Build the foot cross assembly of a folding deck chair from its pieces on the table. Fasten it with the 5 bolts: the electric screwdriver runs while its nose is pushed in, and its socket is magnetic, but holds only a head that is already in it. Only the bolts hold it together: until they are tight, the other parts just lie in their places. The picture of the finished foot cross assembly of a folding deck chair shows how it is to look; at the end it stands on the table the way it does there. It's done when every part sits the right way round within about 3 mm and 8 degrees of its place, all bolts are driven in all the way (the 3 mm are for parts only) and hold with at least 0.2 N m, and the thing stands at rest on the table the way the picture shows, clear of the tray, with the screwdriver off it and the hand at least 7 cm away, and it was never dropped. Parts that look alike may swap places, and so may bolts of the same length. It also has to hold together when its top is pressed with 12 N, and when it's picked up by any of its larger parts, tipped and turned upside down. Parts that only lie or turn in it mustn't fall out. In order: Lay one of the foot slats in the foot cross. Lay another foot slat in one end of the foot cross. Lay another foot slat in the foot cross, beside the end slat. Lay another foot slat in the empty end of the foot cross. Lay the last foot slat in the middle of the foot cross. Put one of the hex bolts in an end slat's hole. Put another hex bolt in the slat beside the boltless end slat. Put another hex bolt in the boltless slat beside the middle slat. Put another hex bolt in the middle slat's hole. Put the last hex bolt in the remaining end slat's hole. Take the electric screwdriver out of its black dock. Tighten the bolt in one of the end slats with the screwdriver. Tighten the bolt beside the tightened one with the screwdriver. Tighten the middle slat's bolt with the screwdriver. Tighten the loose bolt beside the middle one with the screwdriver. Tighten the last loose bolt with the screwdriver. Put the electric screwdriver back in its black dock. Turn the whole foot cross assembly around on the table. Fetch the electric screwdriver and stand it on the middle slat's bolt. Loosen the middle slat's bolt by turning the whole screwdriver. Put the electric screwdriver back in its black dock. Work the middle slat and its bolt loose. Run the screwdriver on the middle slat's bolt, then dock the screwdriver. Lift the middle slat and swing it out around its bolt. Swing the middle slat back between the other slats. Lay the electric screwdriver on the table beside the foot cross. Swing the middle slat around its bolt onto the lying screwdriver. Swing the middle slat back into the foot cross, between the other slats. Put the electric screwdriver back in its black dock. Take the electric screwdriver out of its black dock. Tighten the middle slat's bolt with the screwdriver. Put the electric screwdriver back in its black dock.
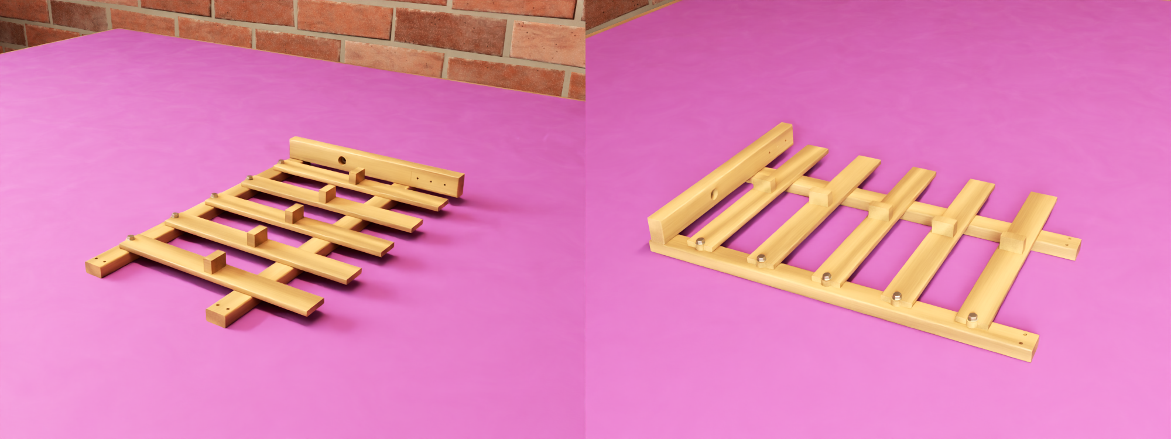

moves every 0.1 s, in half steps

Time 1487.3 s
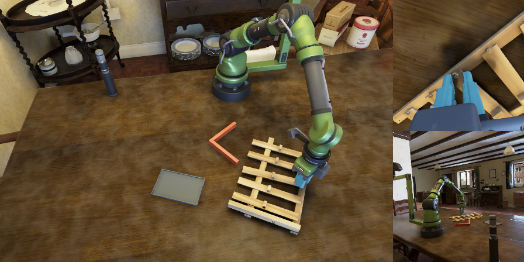C548 R578679358500600501420500440016e566583424

R500502503
R500502503
hold
hold
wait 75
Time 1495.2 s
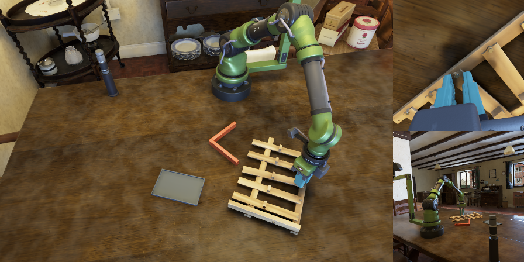C548 R578680359500600501420500440016e566583425

R500500500499500501485
hold
hold
hold
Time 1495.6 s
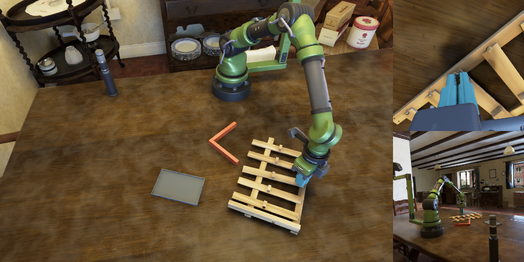C548 R578680359500600500420500440006e566582425

hold
hold
hold
hold
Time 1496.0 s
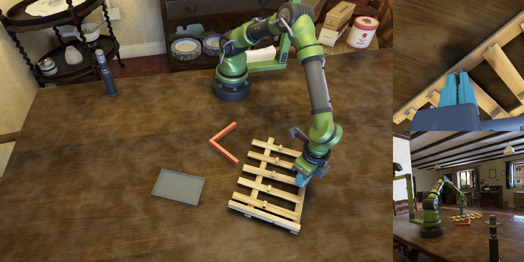C548 R578680359499600500420500440006e566583425

hold
hold
hold
hold
hold
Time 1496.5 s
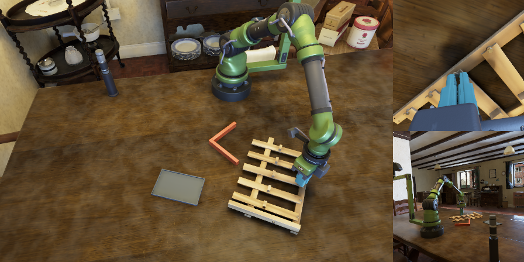C548 R578680359500600500420500440006e566582425

hold
hold
hold
hold
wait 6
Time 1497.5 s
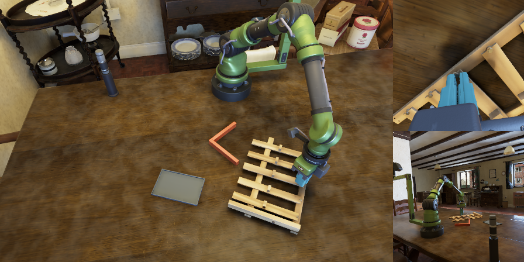C548 R578680359500600500420500440006e566582425

hold
hold
R500498500
hold
R500496500
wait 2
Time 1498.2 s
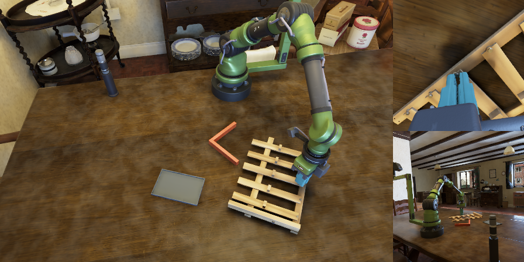C548 R578679359500600500420500440006e566582425

hold
hold
hold
hold
